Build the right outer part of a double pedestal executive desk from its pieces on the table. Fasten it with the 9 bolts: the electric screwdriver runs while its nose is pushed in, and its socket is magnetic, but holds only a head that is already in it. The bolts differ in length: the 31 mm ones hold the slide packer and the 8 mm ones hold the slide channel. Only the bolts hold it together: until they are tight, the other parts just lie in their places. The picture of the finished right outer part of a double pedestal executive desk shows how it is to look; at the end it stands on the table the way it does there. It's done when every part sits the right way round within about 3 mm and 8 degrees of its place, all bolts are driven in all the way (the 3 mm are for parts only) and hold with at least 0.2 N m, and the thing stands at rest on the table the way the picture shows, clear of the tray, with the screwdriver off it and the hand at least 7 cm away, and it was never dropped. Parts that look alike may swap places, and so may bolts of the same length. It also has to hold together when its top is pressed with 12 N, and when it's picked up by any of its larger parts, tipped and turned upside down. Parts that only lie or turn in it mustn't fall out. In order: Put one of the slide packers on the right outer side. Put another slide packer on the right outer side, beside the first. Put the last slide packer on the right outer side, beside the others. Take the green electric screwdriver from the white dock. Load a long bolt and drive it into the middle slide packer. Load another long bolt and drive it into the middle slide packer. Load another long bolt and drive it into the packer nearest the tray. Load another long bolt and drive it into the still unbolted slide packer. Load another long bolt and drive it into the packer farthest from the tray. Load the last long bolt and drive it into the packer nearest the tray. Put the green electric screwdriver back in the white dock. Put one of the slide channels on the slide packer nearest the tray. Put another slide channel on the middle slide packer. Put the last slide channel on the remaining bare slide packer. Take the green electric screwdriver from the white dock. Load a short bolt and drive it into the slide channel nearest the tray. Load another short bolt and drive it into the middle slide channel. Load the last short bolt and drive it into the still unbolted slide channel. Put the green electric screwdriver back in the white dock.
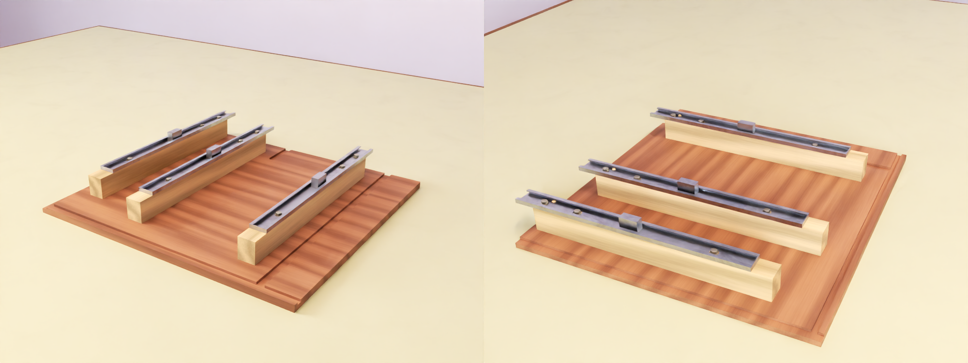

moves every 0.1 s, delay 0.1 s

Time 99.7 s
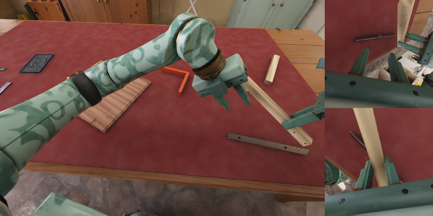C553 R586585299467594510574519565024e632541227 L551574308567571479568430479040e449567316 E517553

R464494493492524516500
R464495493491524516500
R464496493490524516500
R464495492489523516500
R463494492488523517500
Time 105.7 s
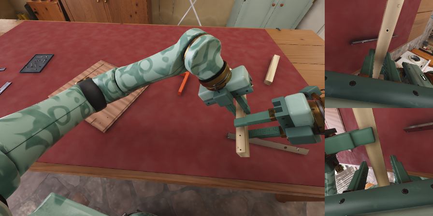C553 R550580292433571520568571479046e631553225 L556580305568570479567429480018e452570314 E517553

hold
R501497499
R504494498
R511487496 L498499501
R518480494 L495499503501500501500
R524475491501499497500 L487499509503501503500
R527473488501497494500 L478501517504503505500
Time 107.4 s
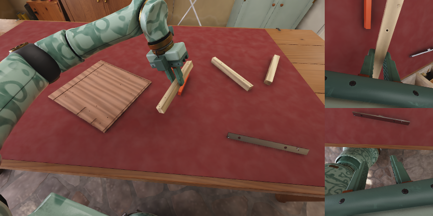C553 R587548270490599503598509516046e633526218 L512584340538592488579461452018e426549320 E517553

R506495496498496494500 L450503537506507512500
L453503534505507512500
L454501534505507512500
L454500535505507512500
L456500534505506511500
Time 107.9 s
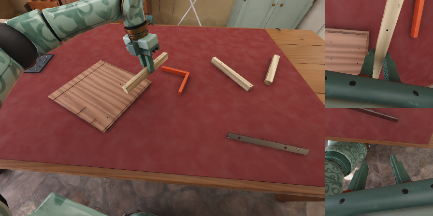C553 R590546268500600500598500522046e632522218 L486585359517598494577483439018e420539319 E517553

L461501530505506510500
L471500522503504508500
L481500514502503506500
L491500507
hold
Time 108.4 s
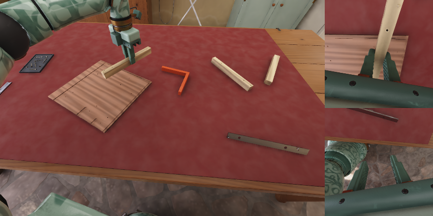C553 R590546268500600500598500522046e632522218 L468585373501600499573499431018e420533319 E517553

hold
hold
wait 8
B500501503
B500505515
L499499500 B499511533
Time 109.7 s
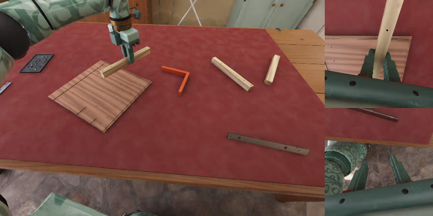C553 R590546268500600500598500522046e632522219 L467586374500600500572500431018e420533319 E517553

B498515548
R498498500 B497518556
R500499499 B497517554
B498514544
B499509527
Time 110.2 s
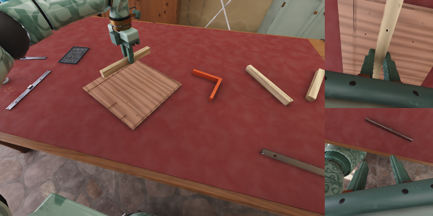C553 R590546268500600500598500522046e633522218 L467586374500600500572500431018e420533319 E517553

hold
hold
hold
hold
hold
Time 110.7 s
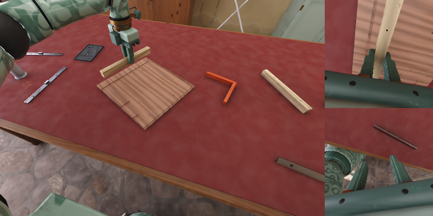C553 R590546268500600500598500522046e632522218 L467586374500600500572500431018e420533319 E517553

hold
hold
hold
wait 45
L500500499
L500505499
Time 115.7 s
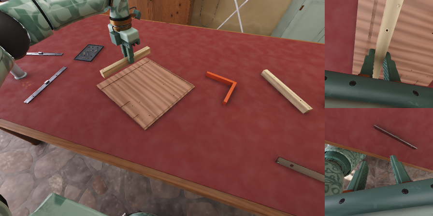C553 R590546268500600500598500522046e632522218 L467586374500600500572500431018e420533319 E517553

L500512499
L501523500
L501529501
L501529500
L501522500
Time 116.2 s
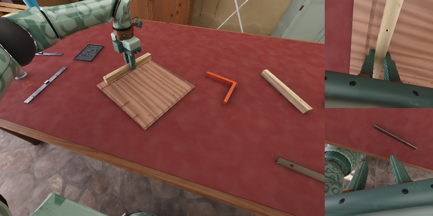C553 R590546268500600500598500522046e632522218 L468593374500600499572500431018e421538320 E517553

L500513500
L500506500
hold
hold
hold
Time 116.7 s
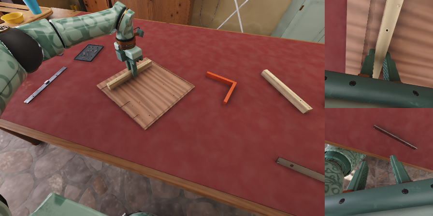C553 R590546268500600500598500522046e632522218 L468602374500600500572500431018e421542320 E517553

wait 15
L500500500
L500502500501499499500
L500503500
L500503500500500500500
L501503500
L500503499
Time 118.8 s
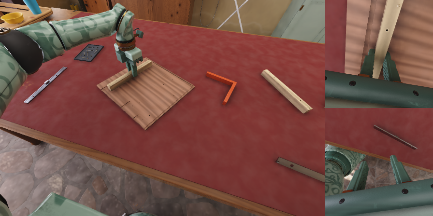C553 R590546268500600500598500522046e632522218 L468603375501600500573500431018e421543319 E517553

L500502499
L500503500
hold
hold
hold
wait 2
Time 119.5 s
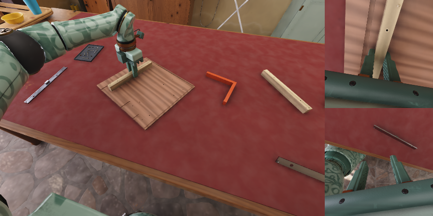C553 R590546268500600500598500522046e632522219 L468604375500600500573500431018e422543320 E517553

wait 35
R500500500500500500494 L500503500500500500518
R501502503
R503505508
R508511517 L500498499
R513520528500499500500 L500495499
R516526537 L500490500
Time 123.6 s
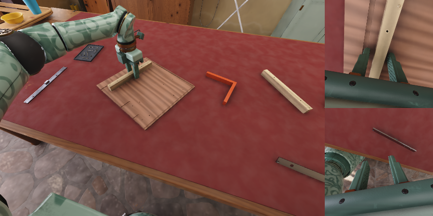C553 R592548272500600500598500522040e632523220 L468604375500600500573500431036e422543320 E517553

R517529541 L500483500
R518529542501499500500 L499474498
R519530543 L498466495
R520532546501499499500 L496461489
R519534547501498499500 L493463480
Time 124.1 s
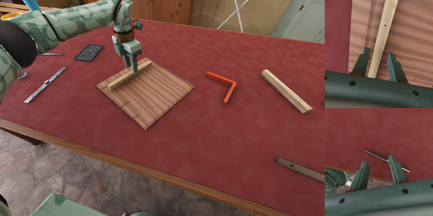C553 R601563294499600499597501524040e630528231 L468593374500600500573500431036e420537319 E517553

R519533547 L489465470500501500500
R519530546 L486467462
R517527544 L485470459499501500500
R515526541502499499500 L485472459499501500500
R512521532 L486474459499502500500
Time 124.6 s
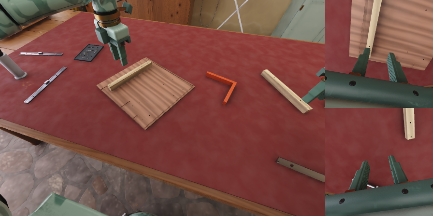C553 R611579316499600499597501525040e623534248 L463576360501600501572500430036e405528313 E517553

R509514521501499500500 L485473456
R505507510 L485471454498501500500
L485470454498501501500
L485469454499501501500
R500499500 L485469454499501500500
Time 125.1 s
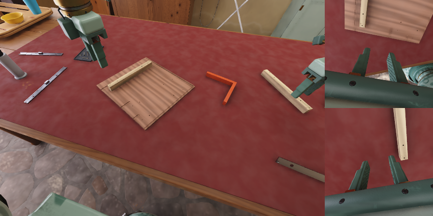C553 R616587328499600499596501527040e617537256 L454560335501600501570500429036e392523303 E517553

L486472459499502500500
L488477465
L491483474
L494489483
L497495491
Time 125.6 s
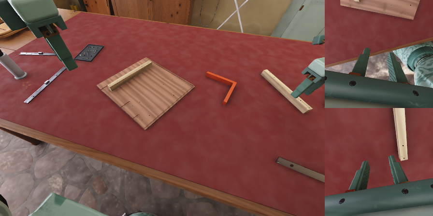C553 R616587329499600500596501527040e617537256 L448547316501600501568500427036e384519295 E517553

L499498496
hold
hold
hold
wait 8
B502500500
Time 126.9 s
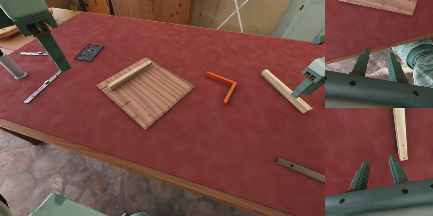C553 R616587329499600500596501527040e617537256 L447546313501600500568500427036e383519294 E517553

B505500500
B509500500
B512500500
B514500500
B516500500
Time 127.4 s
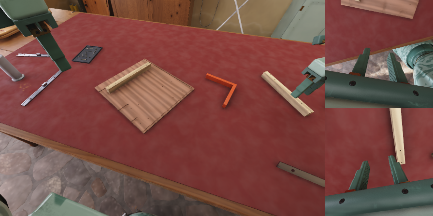C553 R616587329499600500596501527040e617537256 L447546313501600500568500427036e383519293 E517553

B518499500
B520499500
B520500500
B520500500
B520500500
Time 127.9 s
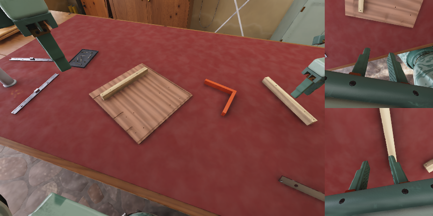C553 R616587329499600500596501527040e617537255 L447546313500600500568500427036e383519293 E517553

B520500499
B519499499
B516499500
B513500500
B511500500
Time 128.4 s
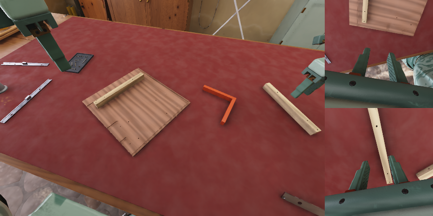C553 R616587329499600500596501527040e617537256 L447546313500600500568500427036e383519293 E517553

B509500500
hold
B502500500
hold
hold
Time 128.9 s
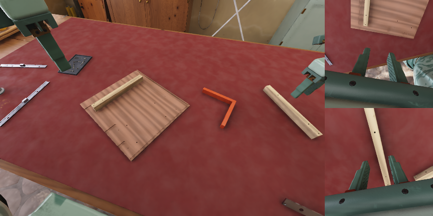C553 R616587329499600500596501527040e617537257 L447546314501600500568500427036e383519294 E517553

hold
hold
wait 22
R500500499
R500504499
R500510499
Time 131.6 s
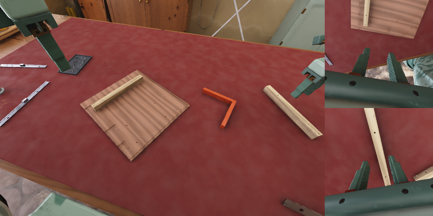C553 R616587329499600500596501527040e617537256 L447546313501600500568500427036e383519294 E517553

R501519498
R503524498
R502521498
R501513499
R500506499
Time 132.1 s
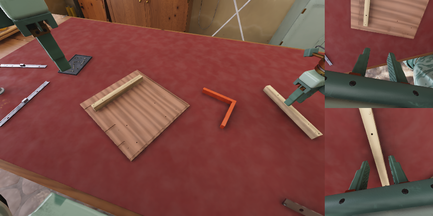C553 R616598328499600499596501527040e618542256 L447546313501600500568500427036e383519294 E517553

hold
hold
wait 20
R500501500
R500502500
R499506499500499499500
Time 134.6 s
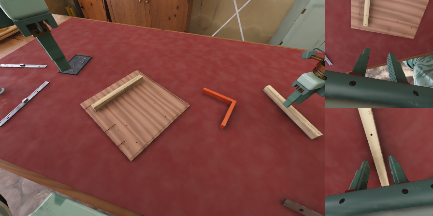C553 R617599328499600500596501527040e618543256 L447546313501600500568500427036e383519294 E517553

R499510499
R500512500
R500511500
R500509500
R500505500500500500460
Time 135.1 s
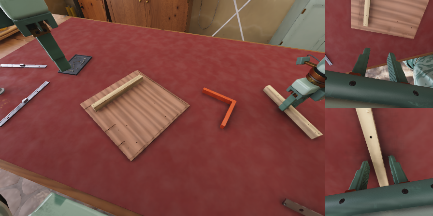C553 R616605328500600499596500527040e617545256 L447546313501600500568500427036e383519294 E517553

hold
R499500499
hold
hold
R500498499
R500495499
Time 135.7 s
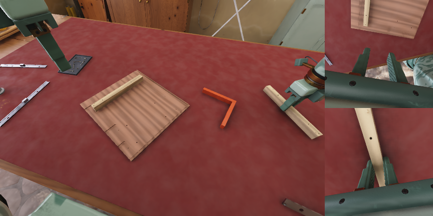C553 R616606328500600499596500527018e617546256 L447546313501600500568500427036e383519294 E517553

R499486500
R499478500
R497471499500501500500
R495466499500502500500
R485469499500505500500
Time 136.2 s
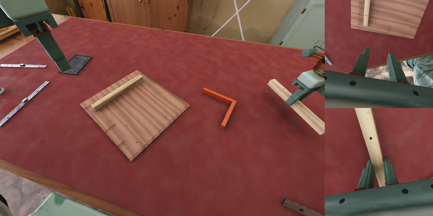C553 R615595328500600500596500526018e618542256 L447546313501600500568500427036e383519294 E517553

R474477498500509500500
R462487497500514500500
R453494496500517501500
R447498496500518501500
R444499496499519500500
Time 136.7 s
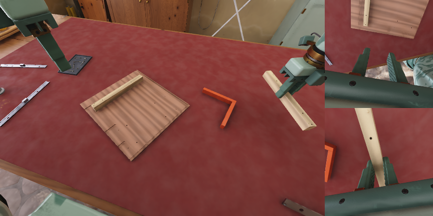C553 R597587327500600500600500503018e617538257 L447546313500600500568500427036e383519294 E517553

R441499497499520500500e483511518
R439499497500520500500
R440499497500520501500
R443499498500520501500
R446499497500519500500
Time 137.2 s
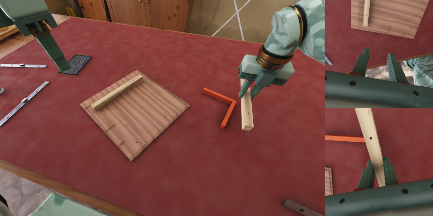C553 R565586326500600500594500467018e608543266 L447545313500600500568500427036e383519294 E517553

R446499497500519500500e471502520
R446499496500519500500
R445499496500519501500e467498518
R444499496500519501500
R446497497500519500500e463497516
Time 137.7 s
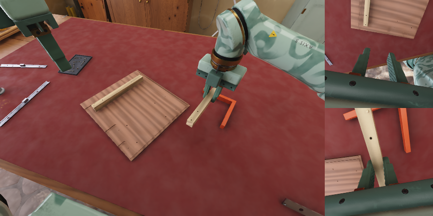C553 R536587325500600499576499436018e592544277 L447546314500600500568500427036e383519294 E517553

R451498497500517500500
R459498498501514500500e469498510
R471499498501510501500
R482499499500506501500
R492499500500503501500
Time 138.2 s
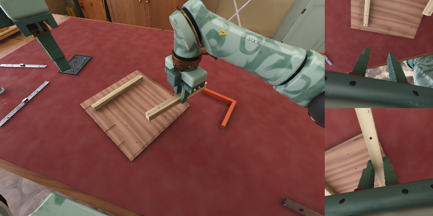C553 R514586323500600500557499418018e574543284 L447546313501600500568500427036e383519294 E517553

hold
hold
hold
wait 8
B500500505
B500500519
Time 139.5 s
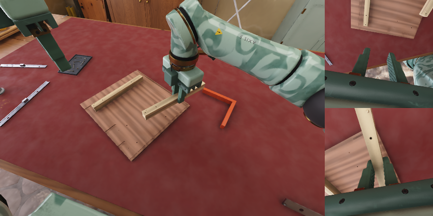C553 R513586324500600500556500417018e572543284 L447546313501600500568500427036e383519294 E517553

R499499499 B500500536
B499500549
B499500555
B499500553
B499500542
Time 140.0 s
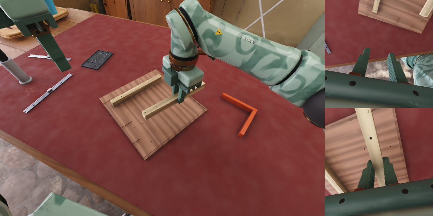C553 R513586324500600500556500417018e572543284 L447546313501600500568500427036e383519294 E517553

B500500524
hold
hold
hold
hold
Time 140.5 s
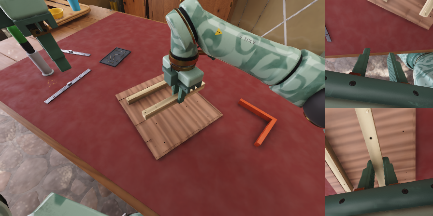C553 R513586324500600500556500417018e572543284 L447546313501600500568500427036e383519294 E517553

hold
hold
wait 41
R500503499
R499509499
R499518500e501508499
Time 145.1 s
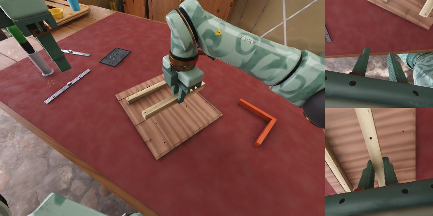C553 R513586324500600500556500417018e572544284 L447546313501600500568500427036e383519294 E517553

R499526500
R500527500
R500523499
R500516499
R500509500501500500500
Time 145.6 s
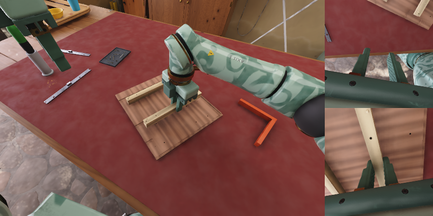C553 R513599323500600499556499417018e572550283 L447545313501600500568500427036e383519294 E517553

hold
hold
hold
hold
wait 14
R500501499
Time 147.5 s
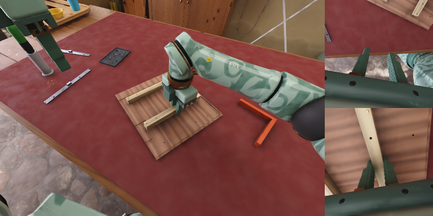C553 R513601324500600500556500417018e572552283 L447546313501600500568500427036e383519294 E517553

R500502499
R500503499
R500503499
R500503499
R499503499
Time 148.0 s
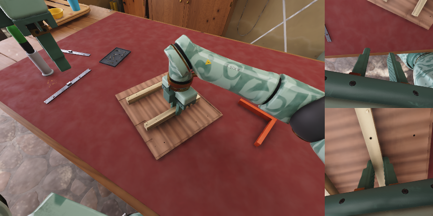C553 R513603323500600500556500417018e572553283 L447546313501600500568500427036e383519294 E517553

R500503499
R500503499500500500500
hold
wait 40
R500503499500500500518
hold
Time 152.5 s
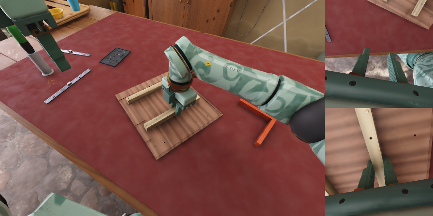C553 R512604323500600500556500417018e572553283 L447545313501600500568500427036e383519294 E517553

hold
hold
hold
R500498500
R500495500
R500487499
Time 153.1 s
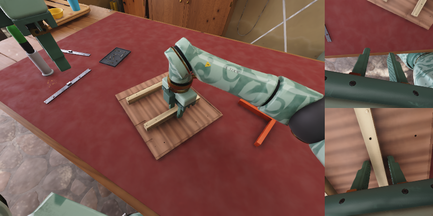C553 R513604323500600500556500417036e572554282 L447545313501600500568500427036e383519294 E517553

R500478499
R503471500
R509468500499500500510
R520472501499499500500
R532480501500499500500
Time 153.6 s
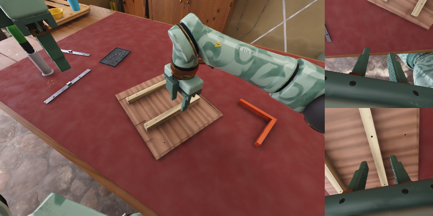C553 R515591323499600500556500417046e574546283 L447546313501600500568500427036e383519294 E517553

R545490501500498500500
R555497501500497500500
R558499501
R557499501500498500500
R556500500499498499500
